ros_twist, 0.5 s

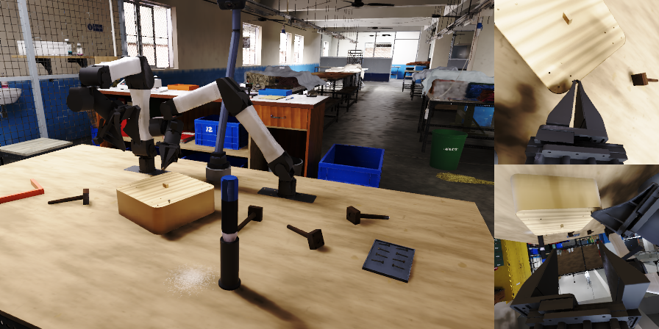R 305 -155 943, -8 80 -59, -100 -8 3, 74. L 243 -77 865, 64 16 -75, 40 -91 15, 5. Camera 1135 604 1220, -88 -37 -30, -39 92 2

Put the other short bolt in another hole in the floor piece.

right_twist: {linear: {x: 0.000, y: 0.000, z: 0.000}, angular: {x: 0.00, y: 0.00, z: 0.00}}
right_gripper: {position: 0.074}
left_twist: {linear: {x: 0.004, y: 0.003, z: -0.003}, angular: {x: -0.17, y: -0.06, z: 0.00}}
left_gripper: {position: 0.000}
